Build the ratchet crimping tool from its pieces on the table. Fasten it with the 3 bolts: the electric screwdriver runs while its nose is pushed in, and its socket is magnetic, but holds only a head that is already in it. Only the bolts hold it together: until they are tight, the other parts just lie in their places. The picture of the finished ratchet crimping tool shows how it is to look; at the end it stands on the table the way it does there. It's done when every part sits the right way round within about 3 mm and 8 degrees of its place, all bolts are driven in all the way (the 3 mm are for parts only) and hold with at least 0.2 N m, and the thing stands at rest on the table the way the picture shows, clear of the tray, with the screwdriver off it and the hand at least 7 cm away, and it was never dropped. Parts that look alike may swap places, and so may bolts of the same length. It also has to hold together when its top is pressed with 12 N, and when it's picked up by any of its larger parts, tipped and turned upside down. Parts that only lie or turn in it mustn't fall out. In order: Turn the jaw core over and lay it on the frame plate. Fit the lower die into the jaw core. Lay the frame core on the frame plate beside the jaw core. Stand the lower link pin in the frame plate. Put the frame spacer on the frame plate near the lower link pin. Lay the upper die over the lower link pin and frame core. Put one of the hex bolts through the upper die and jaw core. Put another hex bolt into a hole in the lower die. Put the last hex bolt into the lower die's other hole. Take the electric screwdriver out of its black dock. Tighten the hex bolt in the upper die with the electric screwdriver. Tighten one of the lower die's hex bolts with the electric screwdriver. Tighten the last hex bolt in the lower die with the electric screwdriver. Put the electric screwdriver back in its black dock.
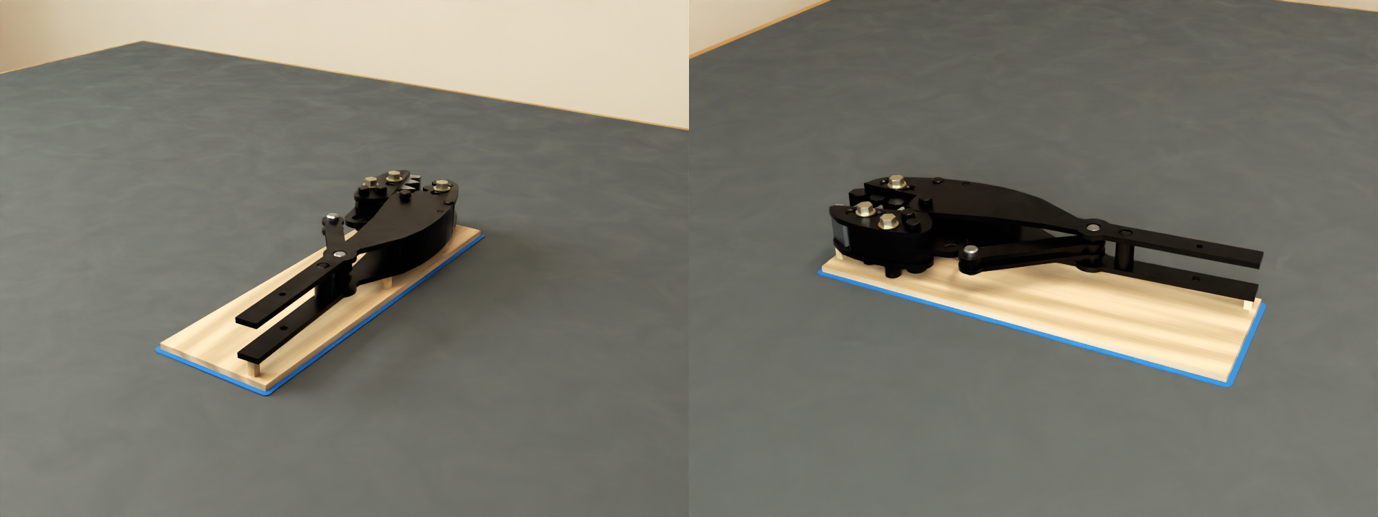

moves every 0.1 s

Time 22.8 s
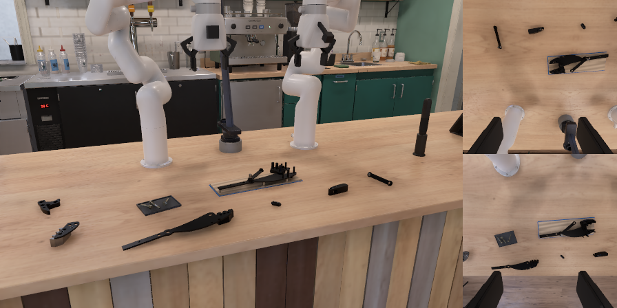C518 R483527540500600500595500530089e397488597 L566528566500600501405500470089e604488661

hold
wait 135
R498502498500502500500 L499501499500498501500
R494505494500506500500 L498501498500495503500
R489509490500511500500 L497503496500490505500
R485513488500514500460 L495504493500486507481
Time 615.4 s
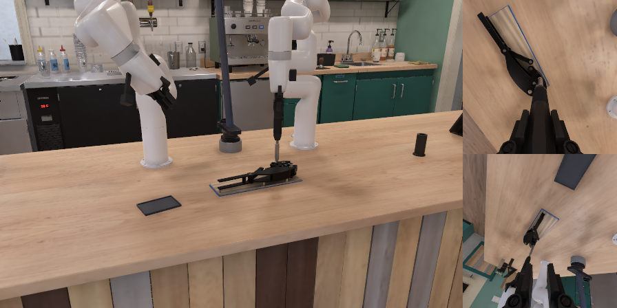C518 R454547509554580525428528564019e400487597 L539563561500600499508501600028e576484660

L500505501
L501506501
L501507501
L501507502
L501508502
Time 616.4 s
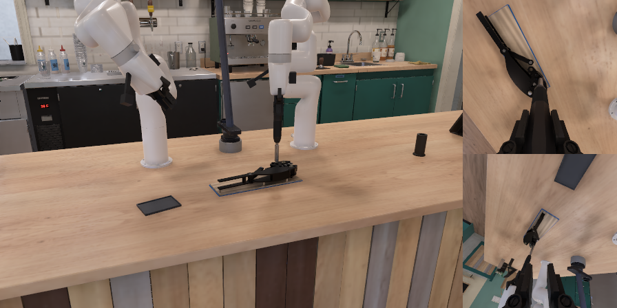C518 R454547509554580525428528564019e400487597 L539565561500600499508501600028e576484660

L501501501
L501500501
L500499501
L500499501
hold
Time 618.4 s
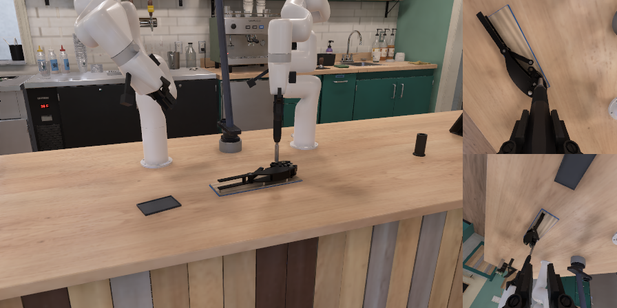C518 R454547509554580525428528564019e400487597 L539565561500600499508501600028e576484660

hold
hold
hold
L501507501
hold
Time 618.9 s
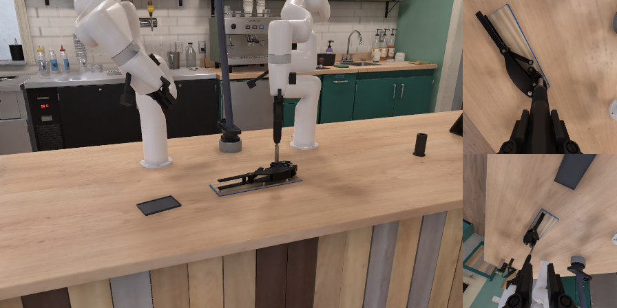C518 R454547509554580525428528564019e400487597 L539565561500600499508501600028e576484660

L501507502
L501507502
hold
hold
L501507502
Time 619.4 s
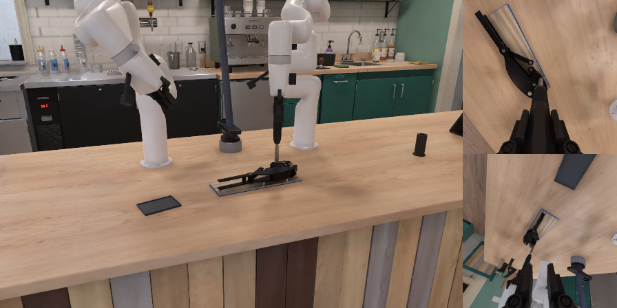C518 R454547509554580525428528564019e400487597 L539566561500600499508501600028e576484660

hold
L501507501
L501507501
hold
L501507502
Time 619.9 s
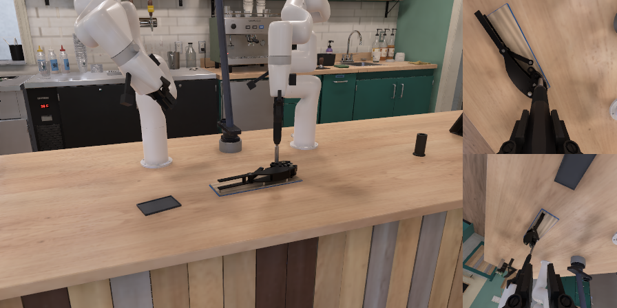C518 R454547509554580525428528564019e400487597 L539566561500600499508501600028e575484660

hold
L501507502
hold
L501507502
hold
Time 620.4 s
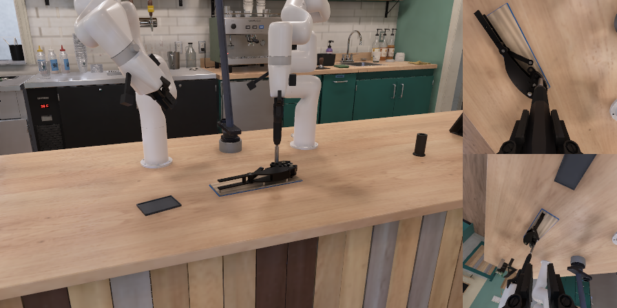C518 R454547509554580525428528564019e400487597 L539567561500600499508501600028e575484660

L500507501
hold
L501508501
hold
hold
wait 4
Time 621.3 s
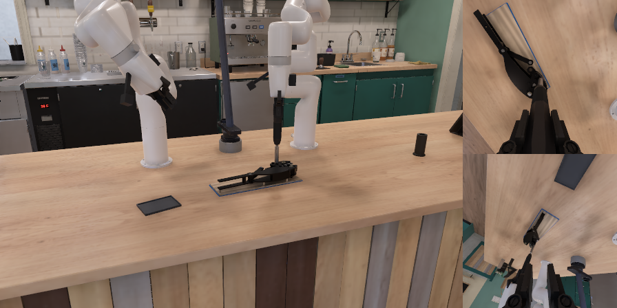C518 R454547509554580525428528564019e400487597 L539567561500600499508501600028e575484660

Le494501503
hold
hold
hold
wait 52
L501507502
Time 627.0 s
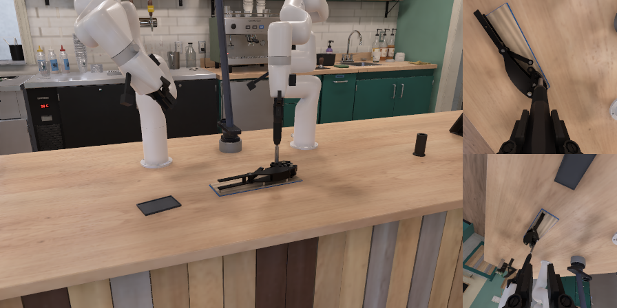C518 R454547509554580525428528564019e400487597 L539567561500600499508501600028e574484660

L501506502
L501503501
L501499501
L502495501
L502490501
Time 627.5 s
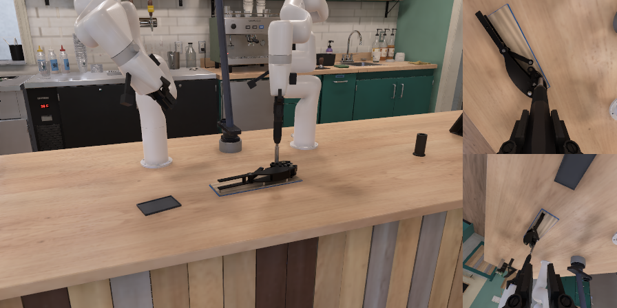C518 R454547509554580525428528564019e400487597 L540565561499600498508502600028e574484661

L502483500
L504476497501499499500
L511476494500496500500
L523479488500492500500
L533484482500490500500
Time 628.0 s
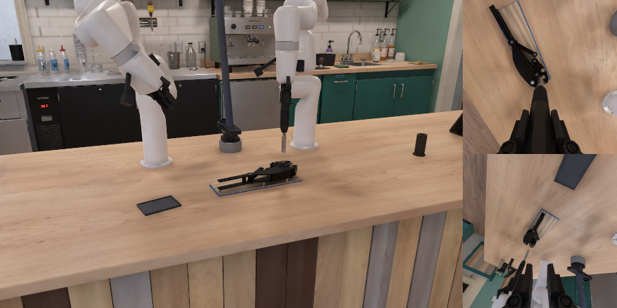C518 R454547509554580525428528564019e400487597 L547554558500600499500501600028e574485662

L542487477500488500500
L547488476500486500500
L549490479500486500500
L550492484500487500500
L550494489500487500500
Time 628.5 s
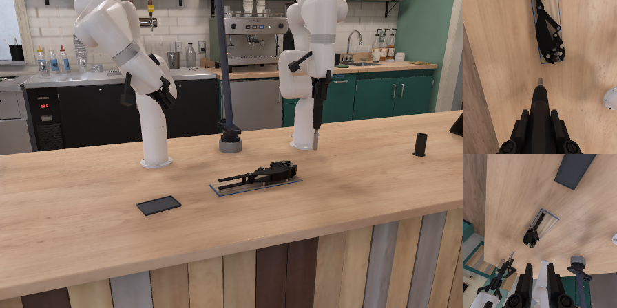C518 R454547509554580525428528564019e400487597 L570550548500600499478501597028e575483654

L550495493500487500500
L551496496500486500500
L550497499500486500500
L551497502500487500500
L553495504499487499500
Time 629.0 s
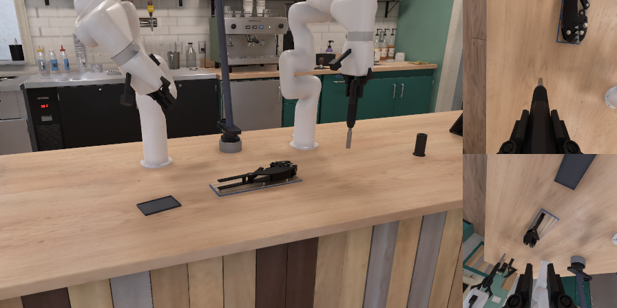C518 R454547509554580525428528564019e400487597 L598548546500600500454500589028e577483651

L553494507500487499500
L550494509500488500500
L552494511500487500500
L552495512500487500500
L548498514500488500500
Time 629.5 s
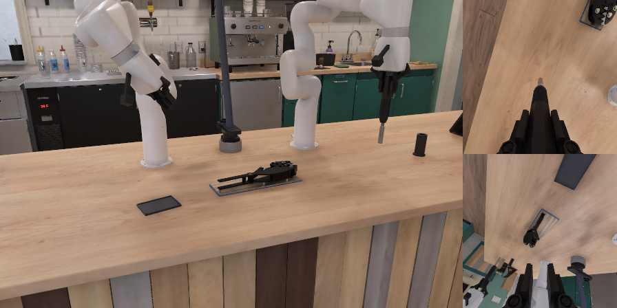C518 R454547509554580525428528564019e400487597 L630545553500600500432500573028e580483648

L547498517500488499500
L550497520500487499500
L549497522500487500500
L547498526500488500500
L543499529500488500500
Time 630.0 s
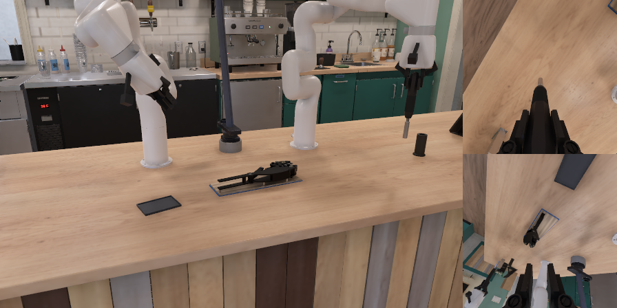C518 R454547509554580525428528564019e400487597 L656545565501600500416501555028e584483645

L541500533500488500500
L539501535500488500500
L537500534500488499500
L534501535500488499500
L533501537500488500500
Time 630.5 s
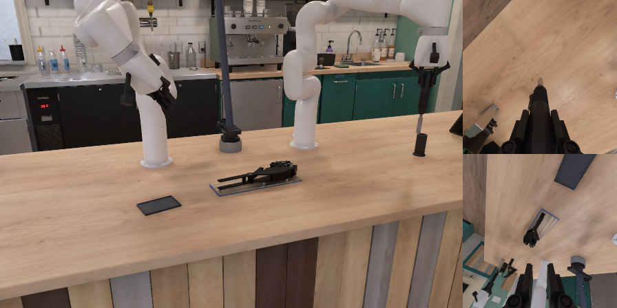C518 R454547509554580525428528564019e400487597 L674546583501600500407501536028e587483645

L531503538500489500500
L528503538500489500500
L526502539500489500500
L522503537500490500500
L518504533500492499500
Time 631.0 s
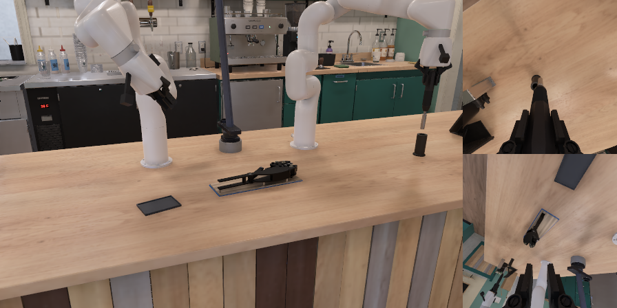C518 R454547509554580525428528564019e400487597 L690548606501600500401501514028e591483645

L514507526500494499500
L510508519500495500500
L506506510
L504503505
hold
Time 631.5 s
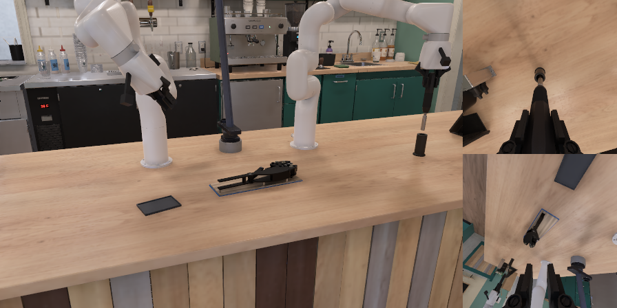C518 R454547509554580525428528564019e400487597 L694551613501600500400501509028e592484645

hold
hold
hold
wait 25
L500501500
L499503500
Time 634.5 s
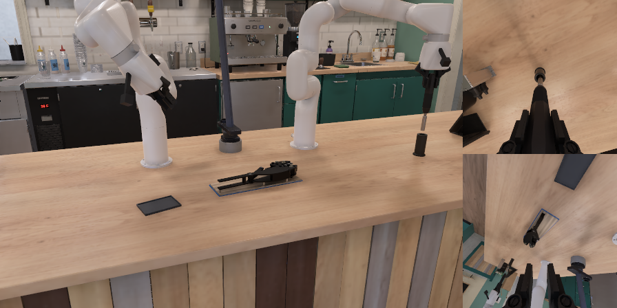C518 R454547509554580525428528564019e400487597 L694552613501600500400501509028e592484645

L499507500
L501510500
L502512500
L502514501
L501517500500499500500
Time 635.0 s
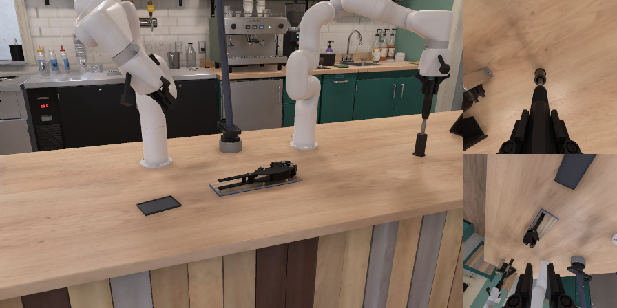C518 R454547509554580525428528564019e400487597 L695558613501600500400501509028e593484644

L500521499
L499523499
L500523499
L500520499
L499517500
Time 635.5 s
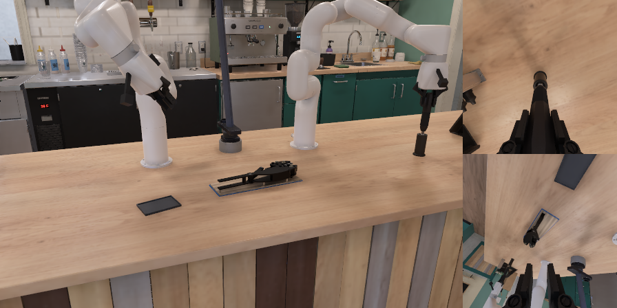C518 R454547509554580525428528564019e400487597 L695571613501600500400501508028e595484643

L499512501
L499507501
L499504500
hold
hold
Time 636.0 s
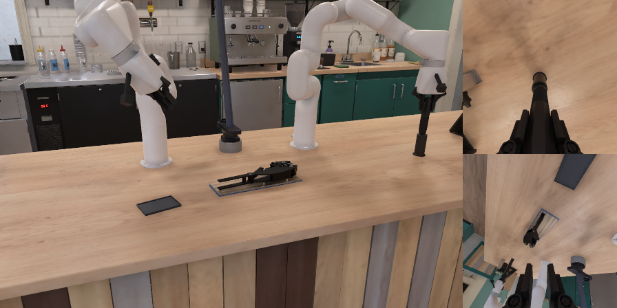C518 R454547509554580525428528564019e400487597 L694575613501600500400501508028e595484642

hold
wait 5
L500501500
L500503500
L500505501
L500504501
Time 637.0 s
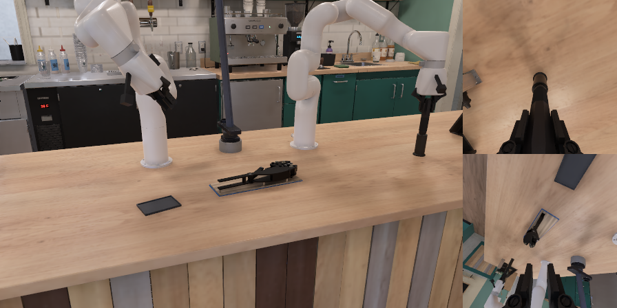C518 R454547509554580525428528564019e400487597 L695576613501600500400501508028e596484642

hold
L500499500
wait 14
L499500500500500500522
hold
hold
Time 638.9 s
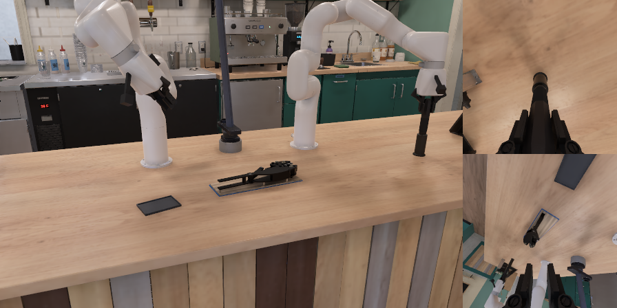C518 R454547509554580525428528564019e400487597 L695576613501600500400501508034e596484642

hold
hold
hold
hold
hold
L500499500
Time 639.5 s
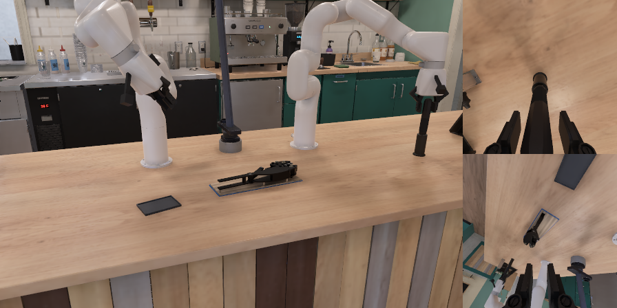C518 R454547509554580525428528564019e400487597 L694576613501600500400501508050e596484642

L501497500
L501493500
L500487500
L500481500
L500474500
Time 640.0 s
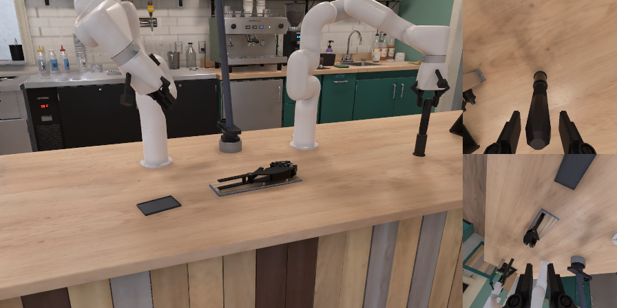C518 R454547509554580525428528564019e400487597 L695571613501600500400501508051e594484643

L500470500
L500466499
L500470499
L500480499
L500489500
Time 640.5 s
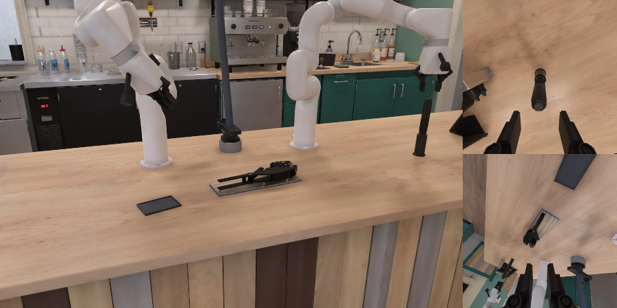C518 R454547509554580525428528564019e400487597 L695555613501600500400501508050e592484645

hold
hold
hold
hold
hold
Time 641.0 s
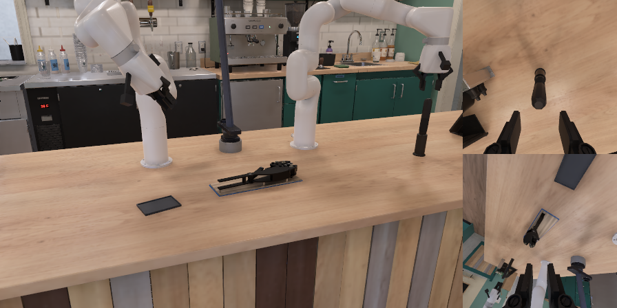C518 R454547509554580525428528564019e400487597 L695555613501600500400501508051e592484645

hold
hold
hold
hold
hold
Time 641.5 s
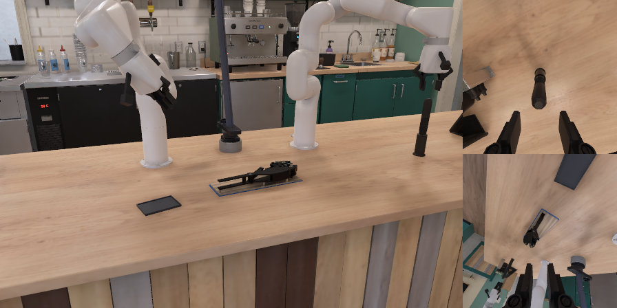C518 R454547509554580525428528564019e400487597 L695555613501600500400501508051e592484645

done
